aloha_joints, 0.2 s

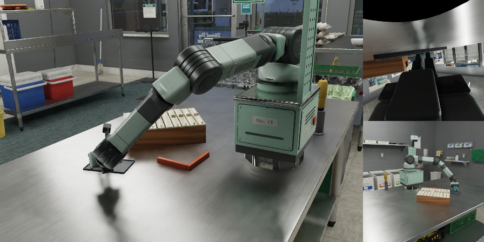R joints -75 90 -35 61 -28 51 -54, 472 347 23, 70 -51 -50, 58 81 0, 12. Camera -332 1118 513, 51 -80 -31, -85 -53 -3
[-1.307, 1.567, -0.616, 1.072, -0.495, 0.897, -0.935, 0.13]

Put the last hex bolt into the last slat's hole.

[-1.302, 1.574, -0.616, 1.067, -0.497, 0.893, -0.933, 0.13]
